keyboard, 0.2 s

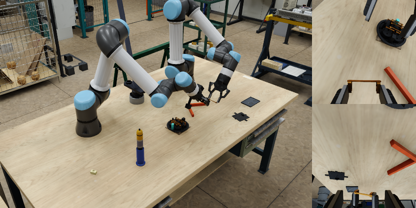R 268 909 1523, 47 75 46, -70 -1 72, 62. L 357 938 1612, -42 82 -38, -87 -23 44, 46. Camera 1067, 0 52 85, 100 0 0

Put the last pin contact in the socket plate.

L> a28 r3 s29 k7 e9 l2 x4
